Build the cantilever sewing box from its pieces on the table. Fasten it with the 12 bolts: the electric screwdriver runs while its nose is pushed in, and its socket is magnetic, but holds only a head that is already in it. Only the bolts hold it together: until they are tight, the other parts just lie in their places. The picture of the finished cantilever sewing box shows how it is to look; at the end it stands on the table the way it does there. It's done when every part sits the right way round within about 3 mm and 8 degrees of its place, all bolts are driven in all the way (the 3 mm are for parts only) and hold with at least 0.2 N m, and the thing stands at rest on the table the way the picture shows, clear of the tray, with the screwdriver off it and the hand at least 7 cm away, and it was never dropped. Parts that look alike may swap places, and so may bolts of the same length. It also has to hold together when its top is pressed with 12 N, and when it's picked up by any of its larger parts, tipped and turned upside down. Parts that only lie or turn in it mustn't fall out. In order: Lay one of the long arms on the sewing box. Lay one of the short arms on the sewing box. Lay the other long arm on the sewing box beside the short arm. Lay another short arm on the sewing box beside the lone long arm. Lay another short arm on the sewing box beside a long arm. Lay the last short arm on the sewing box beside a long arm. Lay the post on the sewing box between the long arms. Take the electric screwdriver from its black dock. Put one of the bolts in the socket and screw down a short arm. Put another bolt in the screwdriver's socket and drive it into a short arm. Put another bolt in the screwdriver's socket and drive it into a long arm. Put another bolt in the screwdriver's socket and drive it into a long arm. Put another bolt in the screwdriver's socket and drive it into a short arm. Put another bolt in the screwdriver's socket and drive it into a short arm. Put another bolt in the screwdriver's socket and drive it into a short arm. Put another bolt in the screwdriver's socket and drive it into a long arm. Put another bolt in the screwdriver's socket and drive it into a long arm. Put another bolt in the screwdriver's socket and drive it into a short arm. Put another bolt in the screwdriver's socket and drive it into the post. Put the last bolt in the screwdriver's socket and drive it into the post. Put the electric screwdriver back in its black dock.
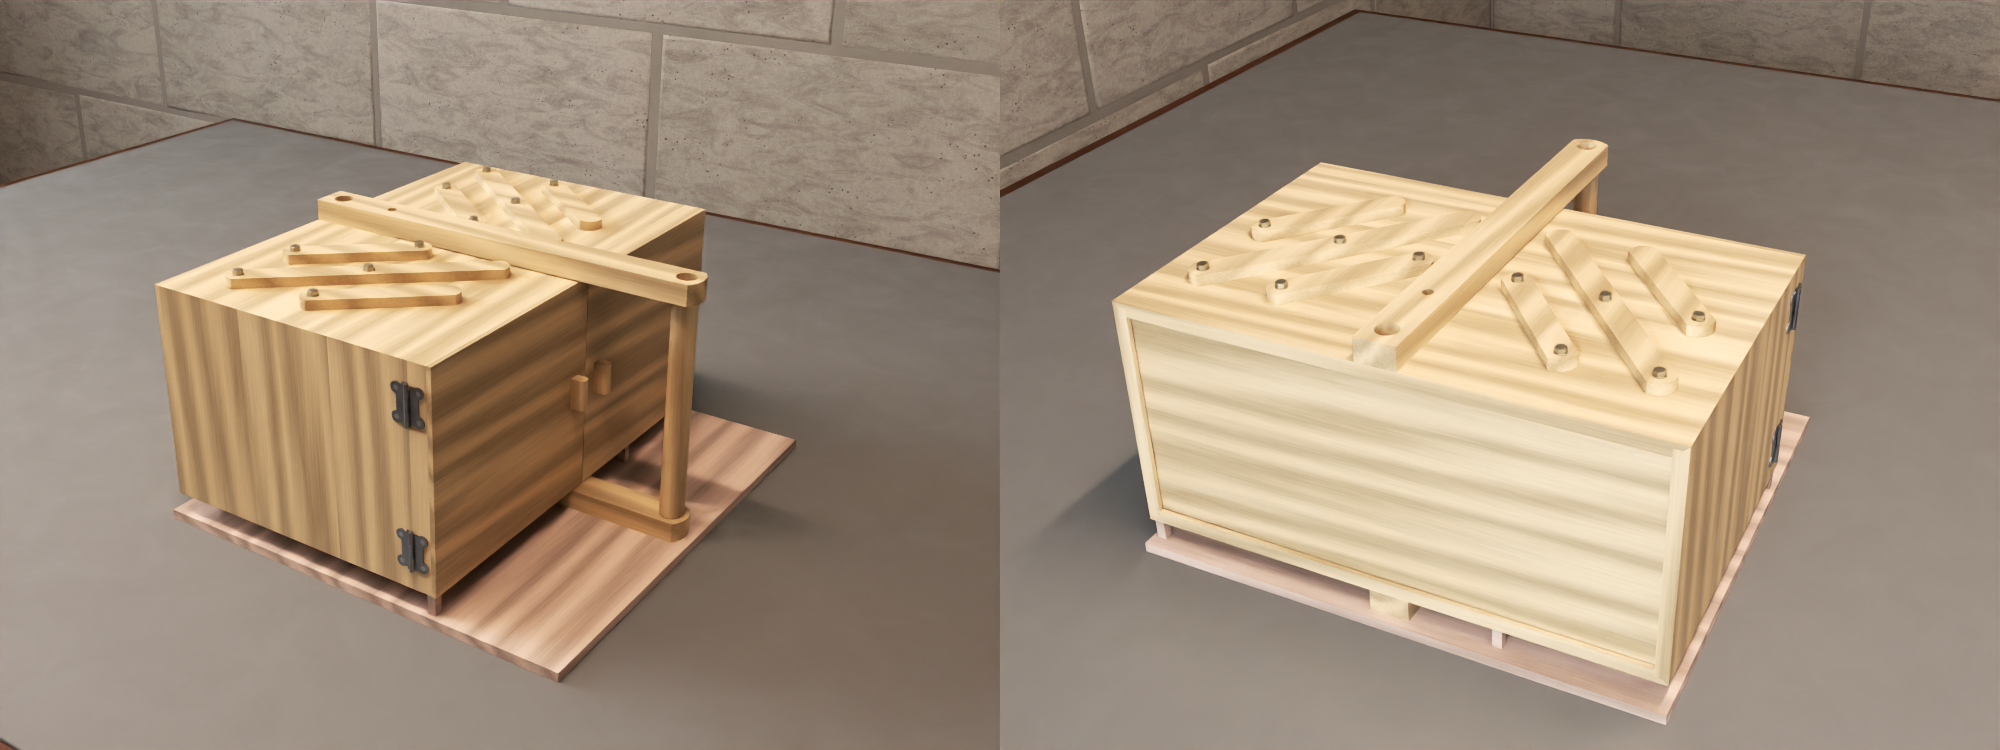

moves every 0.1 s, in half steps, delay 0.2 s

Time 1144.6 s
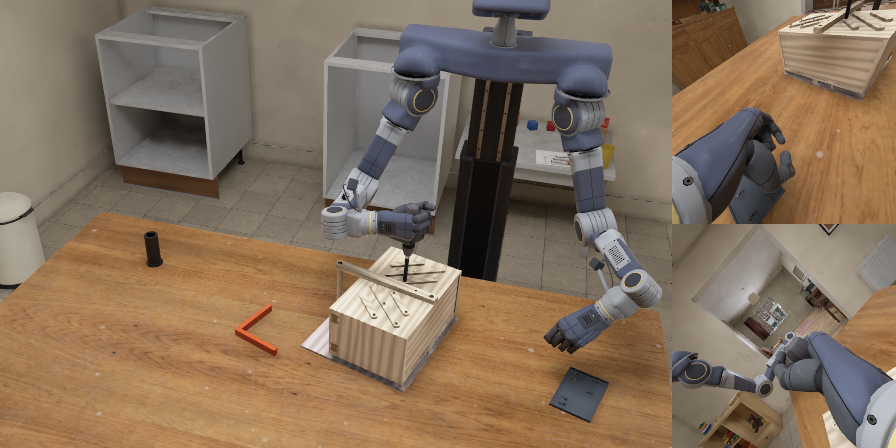C532 R563721615587497548548487413000t535564603i520538567m506537567r491533563l479531561e521747686 L638787576479591537587500549004t518467606i518440608m507456574r490460566l479461559e674749643

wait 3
Rl500511486
R501504502
Ri500507492
R498500501
R497498499l499510486
R497494499
R497490499
R498488501
R498480504
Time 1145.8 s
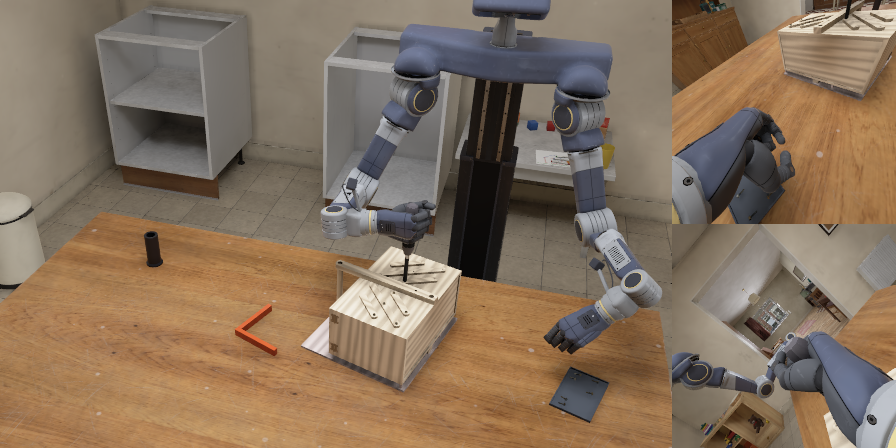C532 R563720614587496549548488413000t535564603i520538567m506537567r491533563l478531561e521746685 L638787576479591537587500549004t518467606i518440608m507456574r490460566l479461559e674749643

R501474506
R507472505498498504500i501507492m499507492
R516472507494496506500
R528474512490494510500
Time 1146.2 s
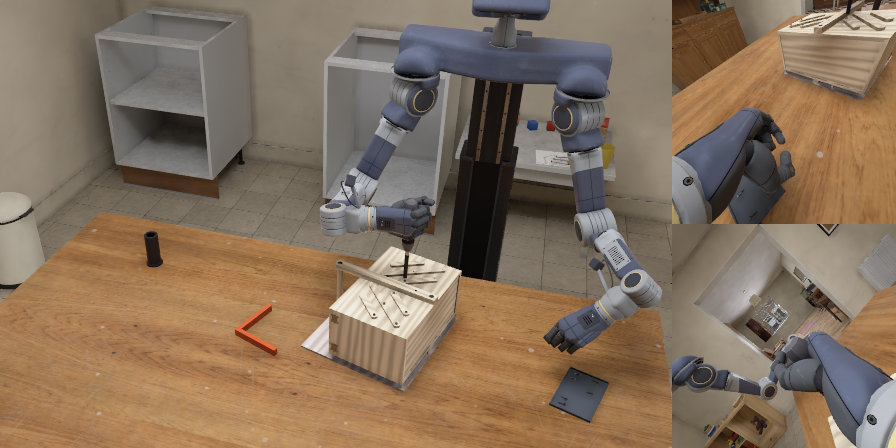C532 R562717615587495549548487413000t535564603i520538567m506537567r491533563l478531561e521746685 L638787576479591537587500549004t518467606i518440608m507456574r490460566l479461559e674749644

R542480520486488515500r499510489
R555490526479482519500e486486480
R565502532474480522500
R567514535471476526500
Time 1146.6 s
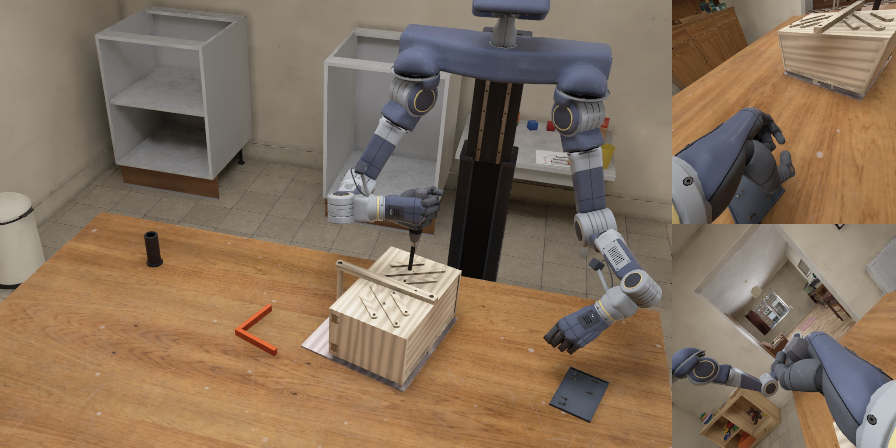C532 R570712618583507555556485418000t535564603i520538567m505537567r491533563l478531561e518744681 L638787576479591537587500549004t518467606i518440608m507456574r490460566l479461559e674749644

R563522540470474524500m500507493r499510490
R556530541469472523500
R549538545468470521500
R542544545467468519500e497492479
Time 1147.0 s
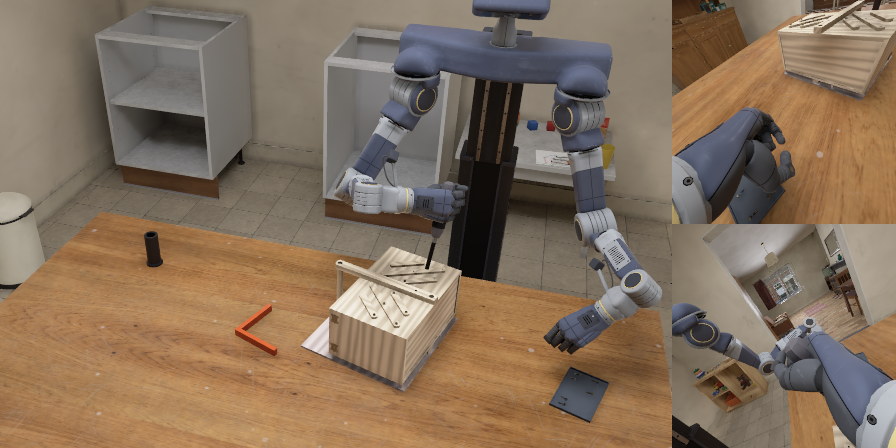C532 R583717626568534565573480435000t535564603i520538567m505537567r491533563l478531561e518742676 L638787576479591537587500549004t518467606i518440608m507456574r490460566l479461559e674749644

R537548543466468517500
R531554542466466517500
R526560541467466515500m500507493
R522562538469466511500
